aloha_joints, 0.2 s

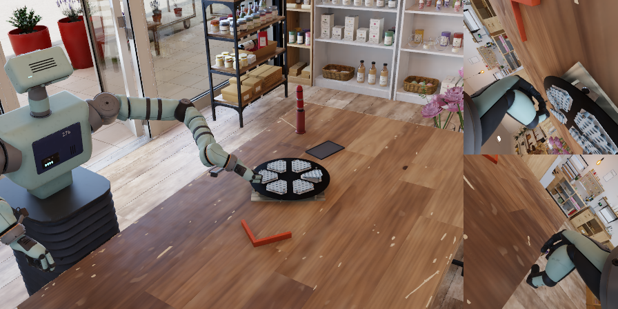R joints 21 92 -11 130 84 -68 62, 451 -319 151, 0 1 -100, 98 18 0, 18, tips 14 18 91, 14 60 92, 5 36 62. L joints 56 69 -56 92 36 -78 34, 624 462 92, 19 86 -48, -94 30 16, 0, tips 15 -34 90, 16 -45 91, 6 -37 57. Torso joints 186. Base. Camera 1495 -749 1007, -56 68 -48, 79 60 -7
[0.969, 1.207, -0.971, 1.613, 0.627, -1.357, 0.590, 0.00, 0.015, -0.034, 0.090, 0.016, -0.045, 0.091, 0.006, -0.037, 0.057, 0.371, 1.599, -0.190, 2.272, 1.471, -1.193, 1.085, 0.22, 0.014, 0.018, 0.091, 0.014, 0.060, 0.092, 0.005, 0.036, 0.062, 0.186, 0.000, 0.000, 0.000]

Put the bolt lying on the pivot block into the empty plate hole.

[0.961, 1.249, -0.984, 1.583, 0.585, -1.182, 0.503, 0.00, 0.015, -0.036, 0.089, 0.016, -0.044, 0.090, 0.006, -0.037, 0.057, 0.372, 1.599, -0.191, 2.272, 1.471, -1.194, 1.086, 0.23, 0.013, 0.018, 0.091, 0.014, 0.060, 0.092, 0.005, 0.036, 0.063, 0.186, 0.000, 0.000, 0.000]
